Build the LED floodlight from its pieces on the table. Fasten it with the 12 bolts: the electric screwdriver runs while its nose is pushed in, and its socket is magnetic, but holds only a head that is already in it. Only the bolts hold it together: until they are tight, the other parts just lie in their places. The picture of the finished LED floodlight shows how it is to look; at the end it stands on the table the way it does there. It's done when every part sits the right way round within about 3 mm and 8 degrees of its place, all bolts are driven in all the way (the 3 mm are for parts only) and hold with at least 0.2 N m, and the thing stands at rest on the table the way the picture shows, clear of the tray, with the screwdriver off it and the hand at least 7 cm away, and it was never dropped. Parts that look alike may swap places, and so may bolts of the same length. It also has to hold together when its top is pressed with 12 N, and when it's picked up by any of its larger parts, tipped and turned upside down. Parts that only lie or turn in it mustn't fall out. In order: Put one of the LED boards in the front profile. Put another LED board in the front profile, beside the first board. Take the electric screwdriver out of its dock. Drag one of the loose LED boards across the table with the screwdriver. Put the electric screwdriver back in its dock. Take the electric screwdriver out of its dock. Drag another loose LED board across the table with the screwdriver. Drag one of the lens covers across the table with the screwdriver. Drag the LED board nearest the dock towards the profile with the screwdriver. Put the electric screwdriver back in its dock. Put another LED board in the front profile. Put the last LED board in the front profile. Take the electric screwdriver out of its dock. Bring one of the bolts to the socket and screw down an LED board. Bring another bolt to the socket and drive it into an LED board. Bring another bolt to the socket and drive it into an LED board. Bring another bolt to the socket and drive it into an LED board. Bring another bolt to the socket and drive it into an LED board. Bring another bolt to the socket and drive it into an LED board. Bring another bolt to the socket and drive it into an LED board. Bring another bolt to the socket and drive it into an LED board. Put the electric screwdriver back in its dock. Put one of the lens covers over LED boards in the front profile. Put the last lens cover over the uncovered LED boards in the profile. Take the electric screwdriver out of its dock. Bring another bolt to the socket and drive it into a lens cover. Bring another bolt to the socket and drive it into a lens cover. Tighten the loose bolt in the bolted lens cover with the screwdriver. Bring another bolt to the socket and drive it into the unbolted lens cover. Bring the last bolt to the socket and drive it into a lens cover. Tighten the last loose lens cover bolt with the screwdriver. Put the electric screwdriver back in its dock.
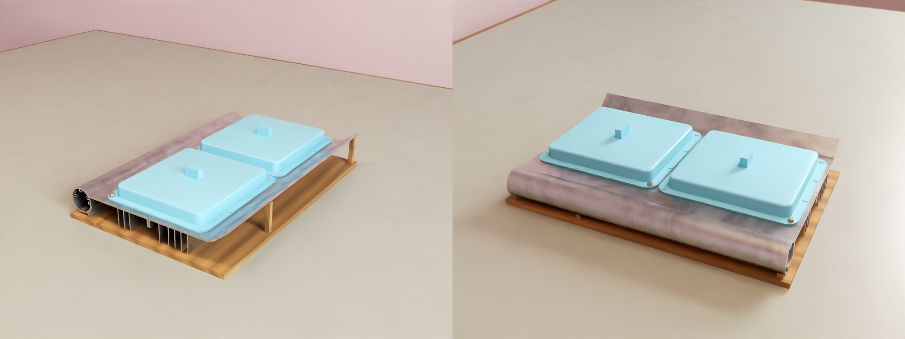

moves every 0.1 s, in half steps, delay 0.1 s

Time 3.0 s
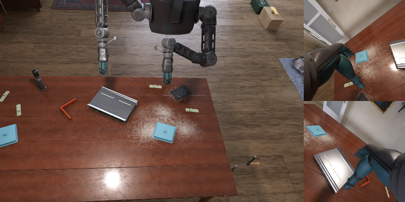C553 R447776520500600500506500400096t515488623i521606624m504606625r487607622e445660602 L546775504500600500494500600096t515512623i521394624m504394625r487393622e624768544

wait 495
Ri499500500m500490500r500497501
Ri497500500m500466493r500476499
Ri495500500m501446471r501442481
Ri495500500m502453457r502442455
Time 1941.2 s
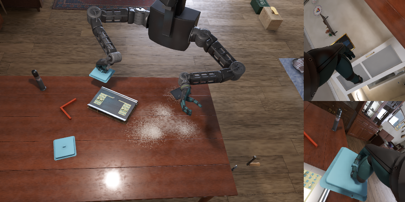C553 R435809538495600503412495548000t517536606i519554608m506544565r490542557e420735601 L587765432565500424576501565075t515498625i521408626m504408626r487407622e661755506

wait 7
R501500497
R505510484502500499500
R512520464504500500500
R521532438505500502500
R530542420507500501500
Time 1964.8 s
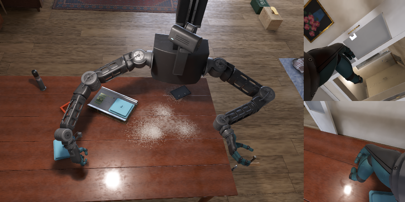C553 R427829381541588525508524403008t518530607i518563608m506543574r490540566e430762476 L649765362587501451549501587075t515498625i521408626m504408626r487407622e694756456

R403498530476490518500
R404498534477490521500
R407498534478490523500
R406500533478490523500
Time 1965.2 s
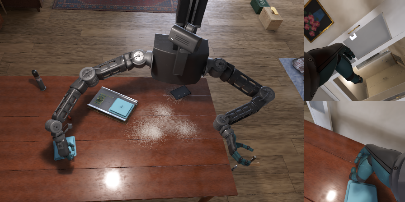C553 R405829388526596511514508401008t518530607i518563608m506543574r490540566e427761483 L650765362587501451549501587075t515498625i521408626m504408626r487407622e694756456

R406502533479490525500
R410504535482490526500
R422508536486492524500
R447518524489494517500
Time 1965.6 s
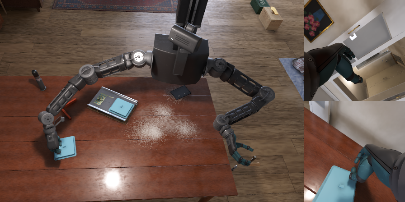C553 R387829394510599500520498402008t518530607i518563608m506543574r490540566e426761486 L650765362587501451549501587075t515498625i521408626m504408626r487407622e694756456

R473520510494498510500
R492514502
R497504499501500502500
hold
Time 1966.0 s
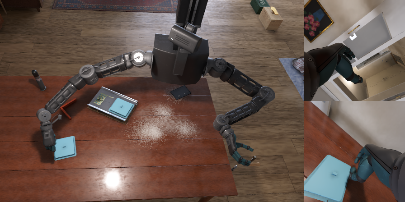C553 R379833397502600495523494403008t518530607i518563608m506543574r490540566e427763487 L650765362587500451549501587075t515498625i521408626m504408626r487407622e694756456

hold
hold
hold
hold
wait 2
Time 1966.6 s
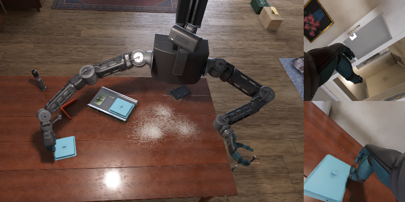C553 R379833397501600495523495403008t518530607i518563608m506543574r490540566e427763486 L649765362587500451549501587075t515498625i521408626m504408626r487407622e694756456

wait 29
R502502504
R510516510
R518532517
R525544521e494498526
R526546522
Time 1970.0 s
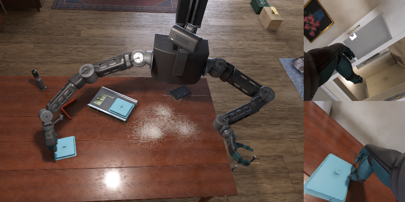C553 R381836399501600495523495403008t518530607i518563608m506543574r490540566e426763490 L649765362587501451549501587075t515498625i521408626m504408626r487407622e694756456

R524548523
R522546524
R515536515
R506526506
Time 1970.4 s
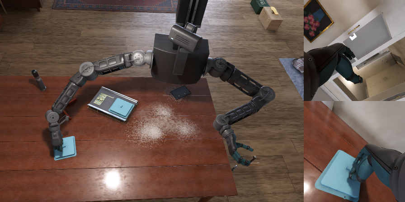C553 R386846404501600495523495403008t518530607i518563608m506543574r490540566e425763495 L649765362587501451549501587075t515498625i521408626m504408626r487407622e694756456

R501522502
R501520502
R500512500
hold
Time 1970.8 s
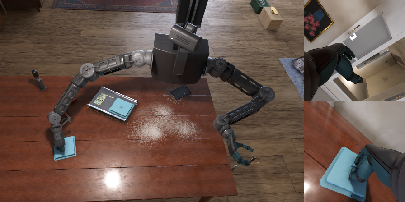C553 R387852405501600495523495403008t518531607i518563608m506543574r490540566e426766494 L650765362587501451549501587075t515498625i521408626m504408626r487407622e694756456

Rt499500500
Rt499499500i500499500
Rt500503500i501495500
Rt500504500
Ri501495500
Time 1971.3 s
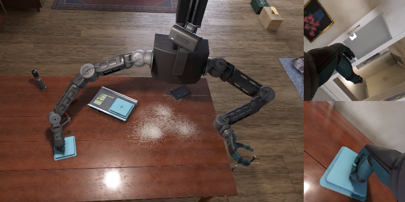C553 R387852405501600495523495403005t518532606i518561608m506543574r490540566e426766494 L649765362587501451549501587075t515498625i521408626m504408626r487407622e694756456

Ri500495500
Rt500502500i500495500
Rt500497500i501495500
Rt500499499i500499499
